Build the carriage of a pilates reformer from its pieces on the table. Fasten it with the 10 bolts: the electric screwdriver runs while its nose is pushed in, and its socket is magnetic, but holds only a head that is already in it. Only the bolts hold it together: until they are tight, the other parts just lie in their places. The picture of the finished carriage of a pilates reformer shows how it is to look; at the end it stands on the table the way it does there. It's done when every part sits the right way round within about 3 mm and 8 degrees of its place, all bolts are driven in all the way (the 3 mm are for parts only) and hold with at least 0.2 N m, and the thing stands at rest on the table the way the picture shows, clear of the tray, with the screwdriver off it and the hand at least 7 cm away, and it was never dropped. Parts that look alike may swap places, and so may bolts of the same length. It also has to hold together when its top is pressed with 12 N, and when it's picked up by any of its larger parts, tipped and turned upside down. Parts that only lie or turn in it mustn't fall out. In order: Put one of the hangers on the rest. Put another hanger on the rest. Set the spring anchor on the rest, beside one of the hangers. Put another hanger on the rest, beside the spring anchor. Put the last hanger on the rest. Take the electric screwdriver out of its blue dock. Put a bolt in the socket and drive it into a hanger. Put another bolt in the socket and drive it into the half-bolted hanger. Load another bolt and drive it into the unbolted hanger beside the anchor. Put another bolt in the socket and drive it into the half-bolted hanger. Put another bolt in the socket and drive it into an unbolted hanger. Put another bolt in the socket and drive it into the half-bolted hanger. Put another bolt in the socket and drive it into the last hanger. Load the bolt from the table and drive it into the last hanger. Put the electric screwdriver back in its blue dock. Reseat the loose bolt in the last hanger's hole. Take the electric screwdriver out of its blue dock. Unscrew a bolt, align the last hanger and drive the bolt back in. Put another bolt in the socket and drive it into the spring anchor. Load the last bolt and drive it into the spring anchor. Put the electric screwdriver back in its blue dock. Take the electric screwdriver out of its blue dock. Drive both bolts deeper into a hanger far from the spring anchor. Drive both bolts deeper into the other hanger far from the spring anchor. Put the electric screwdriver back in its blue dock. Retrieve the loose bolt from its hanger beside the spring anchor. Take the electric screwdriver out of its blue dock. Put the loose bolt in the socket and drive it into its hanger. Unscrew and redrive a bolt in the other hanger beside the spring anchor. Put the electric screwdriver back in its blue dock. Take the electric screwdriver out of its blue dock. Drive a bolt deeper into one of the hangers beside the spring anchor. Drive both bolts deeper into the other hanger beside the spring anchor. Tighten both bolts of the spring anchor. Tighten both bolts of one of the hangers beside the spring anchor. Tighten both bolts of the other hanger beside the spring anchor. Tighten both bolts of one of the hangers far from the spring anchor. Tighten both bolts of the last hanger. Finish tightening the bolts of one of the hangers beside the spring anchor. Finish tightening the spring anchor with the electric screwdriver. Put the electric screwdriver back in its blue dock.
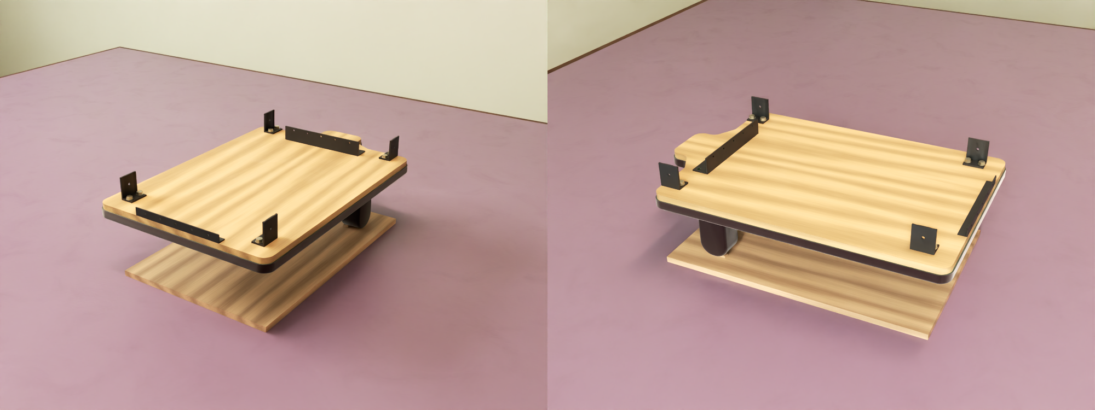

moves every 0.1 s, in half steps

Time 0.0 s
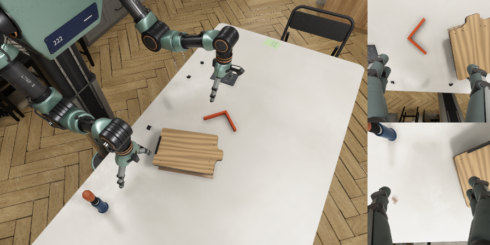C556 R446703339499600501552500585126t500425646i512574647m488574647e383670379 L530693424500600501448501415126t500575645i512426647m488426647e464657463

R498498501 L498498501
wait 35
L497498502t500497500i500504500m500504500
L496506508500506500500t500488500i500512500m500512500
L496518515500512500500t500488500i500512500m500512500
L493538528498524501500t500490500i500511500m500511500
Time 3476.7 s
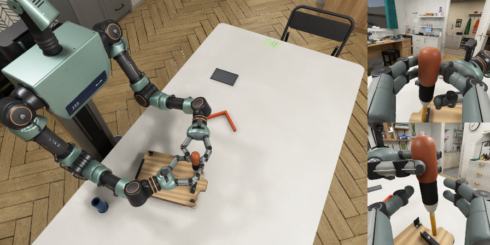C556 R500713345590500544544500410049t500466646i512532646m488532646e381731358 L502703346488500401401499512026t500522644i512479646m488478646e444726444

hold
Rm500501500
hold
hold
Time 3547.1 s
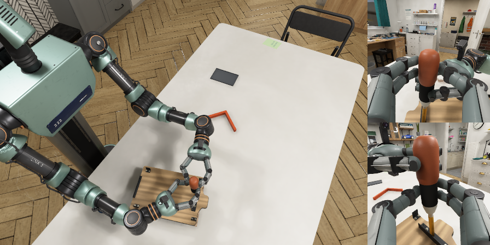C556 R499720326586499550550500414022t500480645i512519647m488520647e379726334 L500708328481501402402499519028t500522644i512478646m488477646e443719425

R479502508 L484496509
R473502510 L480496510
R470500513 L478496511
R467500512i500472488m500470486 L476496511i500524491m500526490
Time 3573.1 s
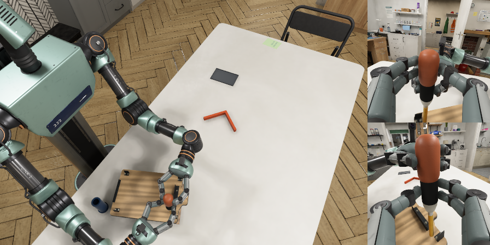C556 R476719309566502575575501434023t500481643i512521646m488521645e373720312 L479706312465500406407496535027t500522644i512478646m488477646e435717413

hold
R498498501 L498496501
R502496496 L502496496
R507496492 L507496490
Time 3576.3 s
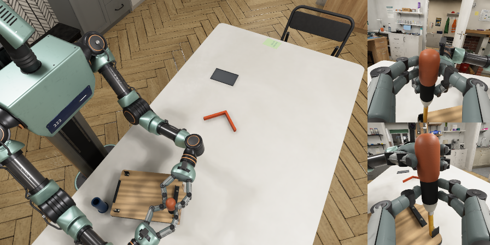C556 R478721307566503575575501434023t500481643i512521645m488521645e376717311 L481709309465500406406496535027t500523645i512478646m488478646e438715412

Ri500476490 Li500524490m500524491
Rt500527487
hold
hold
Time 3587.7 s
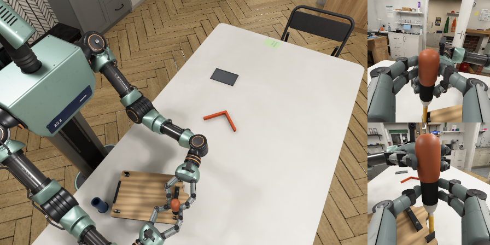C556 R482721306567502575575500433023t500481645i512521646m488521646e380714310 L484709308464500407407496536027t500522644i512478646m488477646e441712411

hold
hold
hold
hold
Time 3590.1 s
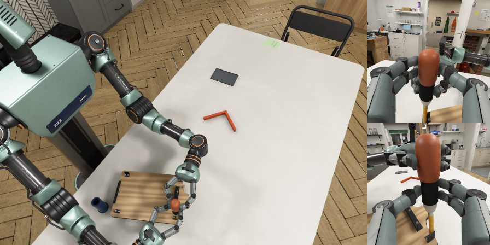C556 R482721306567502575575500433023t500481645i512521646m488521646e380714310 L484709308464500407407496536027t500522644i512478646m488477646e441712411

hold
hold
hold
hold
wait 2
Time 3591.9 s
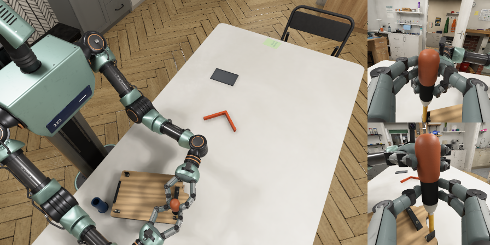C556 R482722306567502575575500433023t500481645i512521646m488521646e380714310 L484710309464500407407497536027t500522644i512478646m488477646e442712411

hold
hold
Rt500530484 Lt500469484
hold
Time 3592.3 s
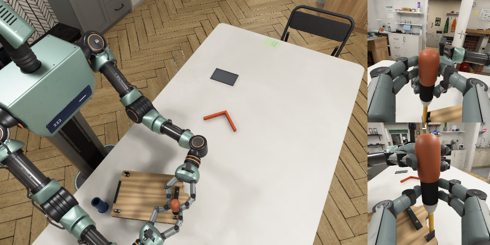C556 R482723306567502575575500433023t500482644i512521646m488521646e380714310 L484711309464500407407497536027t500522644i512478646m488477646e442712411

hold
R498498501 L498500501
R497492500 L498494501
R497490500 L497492502
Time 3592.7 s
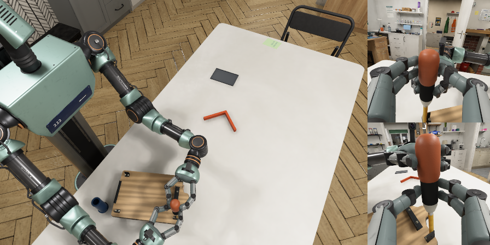C556 R482722306567502575575500433023t500481645i512521646m488521646e380714310 L484710308464500407407497535027t500522644i512478646m488477646e442712411

R498492501 L497494502
R497492502m500474490 L498494504
hold
hold
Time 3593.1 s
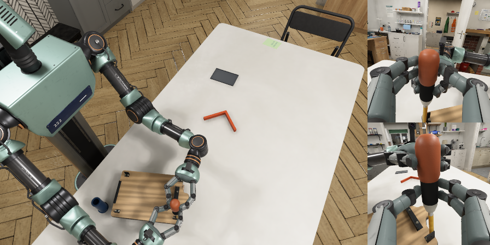C556 R482722306567502575575501433023t500481645i512521646m488521646e379715310 L484710308464500407407496536027t500522644i512478646m488477646e441712411

hold
hold
R498496501
hold
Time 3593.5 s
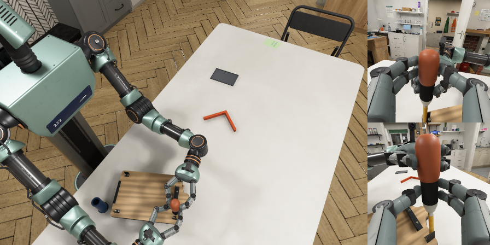C556 R482722306567502575575500433023t500481645i512521646m488521646e380715310 L484709309465500407407496535027t500522644i512478646m488477646e441712411

hold
R498496501500496500500t500519492i500483494m500483495 L497498502500498500500
R498496501500490500500t500503499i500497499m500497499 L495496504500492500500
R498494501500488500500t500499500i500501500m500501500 L495494504500490500500
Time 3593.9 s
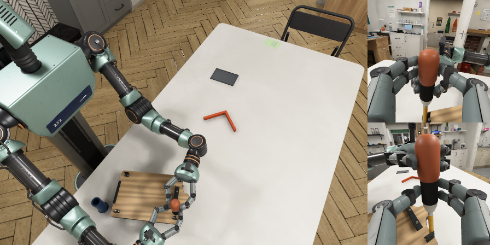C556 R482722306564502577577501436024t500480645i512521646m488521646e381713309 L484709308467500406406496533027t500522644i512478646m488477646e440713412

Rt500498500i500503500m500503500 L496494505498492501500
R498494504t500498500i500504500m500504500 L498494504
R498494504t500494500i500506500m500506500 L498494504m500526489
Rt500491500m500506500 L500492503
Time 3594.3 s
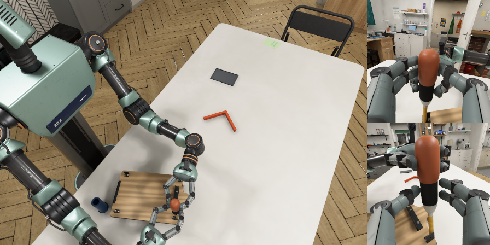C556 R482721306562502579579500438032t500476645i512526646m488525646e383710309 L484709309470500405405496530027t500522644i512478646m488477646e438715412

R498496504i500504500
R498496504t500496500 L500492503
R498494504 L497490502
R497492502
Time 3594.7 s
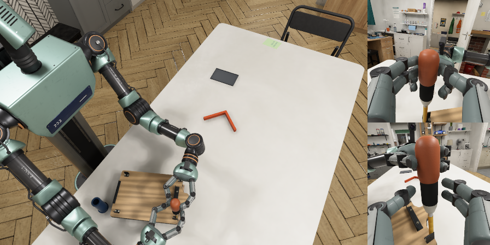C556 R482721306562502579579501438043t500469645i512529646m488529646e383710309 L484709309470500405405496530027t500522644i512478646m488477646e438715412

R495492504 L497488502
R495494504 L498492504500502500500
R497494502500504500500 L500490503500504500500
R498492501500506500500 L500492503500508500500
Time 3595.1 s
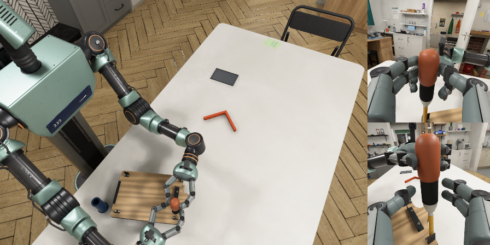C556 R482720306563502578578501437043t500469645i512529646m488530646e382711309 L484707309469500405405496531027t500522644i512478646m488477646e439715412

R497492502500508500500 L500490503499508498500
R497492502499508498500 L500490503500508500500
L498494501500504500500
hold
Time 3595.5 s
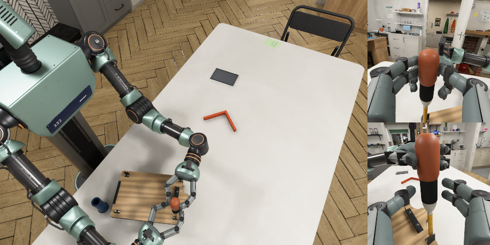C556 R482719306566503575575500434043t500469645i512529646m488530646e379714310 L484706309464500407407496536027t500522644i512478646m488477646e442712411

R498496504500500500500 L497498502
hold
hold
hold
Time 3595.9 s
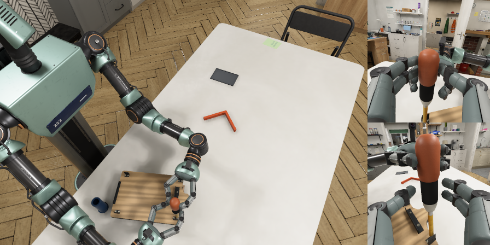C556 R482719306566503575575500434043t500469645i512529646m488530646e379714310 L484706309464500407407496536027t500522644i512478646m488477646e441712411

hold
hold
hold
hold
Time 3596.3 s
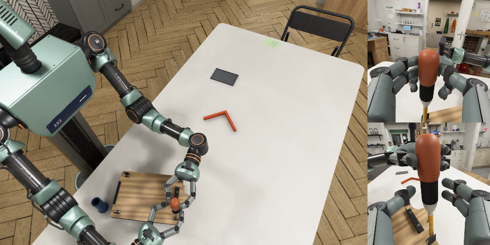C556 R482719306566503575575500434043t500469645i512529646m488530646e379714310 L484706309464500407407496536027t500522644i512478646m488477646e441712411

hold
hold
hold
hold
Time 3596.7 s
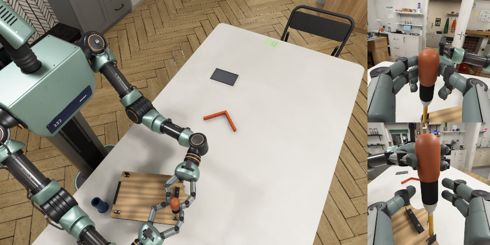C556 R482719306566503575575500434043t500469645i512529646m488530646e379714310 L484706309464500407407496536027t500522644i512478646m488477646e441712411

hold
Lt500469485
hold
hold
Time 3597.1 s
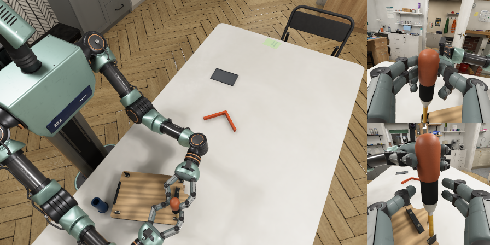C556 R482719306566503575575500434043t500469645i512529646m488530646e379714310 L484706309464500407407496536027t500522644i512478646m488477646e441712411

hold
hold
hold
hold
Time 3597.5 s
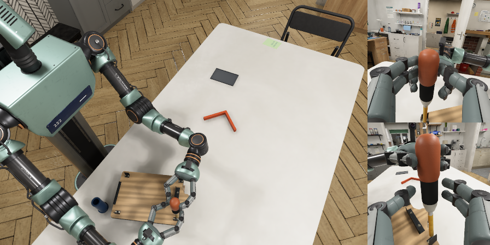C556 R482719306566503575575500434043t500469645i512529646m488530646e379714310 L484706309464500407407496536027t500522644i512478646m488477646e441712411

hold
hold
hold
hold
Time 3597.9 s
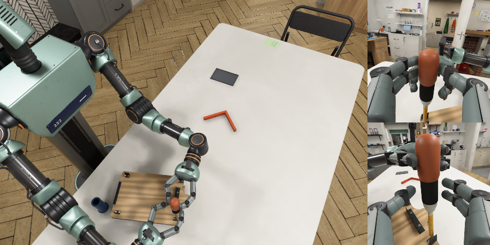C556 R482719306566503575575500434043t500469645i512529646m488530646e379714310 L484706309464500407407496536027t500522644i512478646m488477646e441712411

hold
hold
hold
hold
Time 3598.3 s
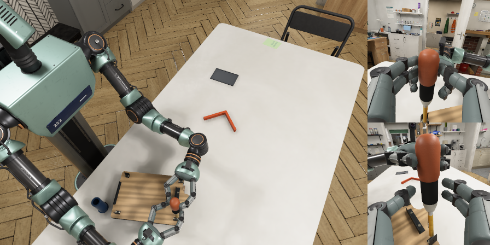C556 R482719306566503575575500434043t500469645i512529646m488530646e379714310 L484706309464500407407496536027t500522644i512478646m488477646e441712411

hold
hold
hold
hold
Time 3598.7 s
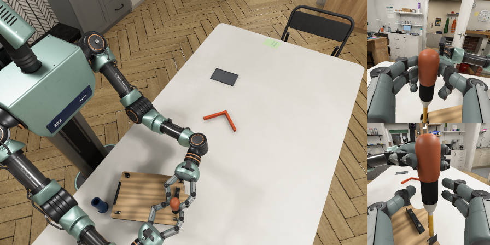C556 R482719306566503575575500434043t500469645i512529646m488530646e379714310 L484706309464500407407496536027t500522644i512478646m488477646e441712411

hold
hold
hold
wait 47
R493498500 L493498500
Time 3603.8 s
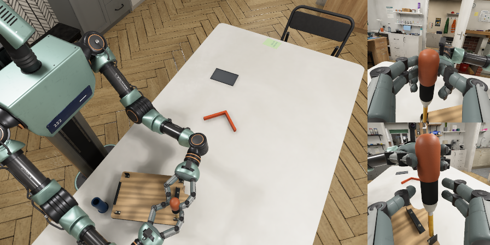C556 R482719306566503575575500434043t500469645i512529646m488530646e379714310 L484706309464500407407496536027t500522644i512478646m488477646e441712411

R488498497 L487498500
R485500496501500502500 L483498497m500527489
R486500498 L486498498
R490500500 L492500499
